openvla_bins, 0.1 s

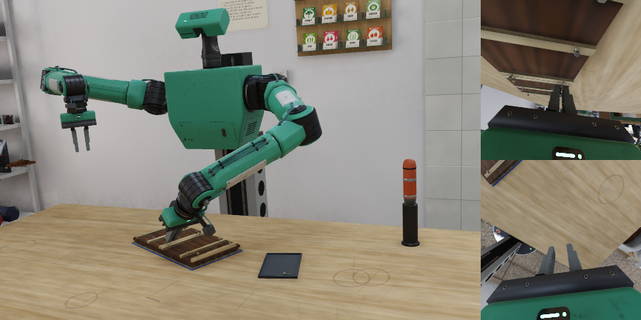R -533 -42 1739, 8 98 20, -94 14 -31, 24. L -194 214 1444, -39 67 64, -76 15 -63, 6. Base. Camera 528, -8 -98 -19

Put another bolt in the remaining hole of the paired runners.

128 128 128 128 128 128 57 127 130 127 127 127 127 0 128 128 128
